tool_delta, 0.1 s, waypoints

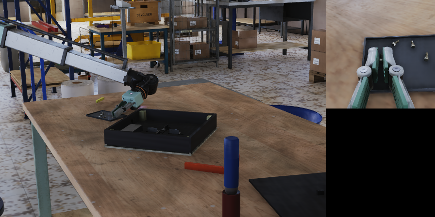R -208 563 2155, -61 36 -71, -76 0 65, 6. Base. Camera 583, -1 25 97, 100 2 0

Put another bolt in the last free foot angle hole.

R507500497499499500494 B500500500
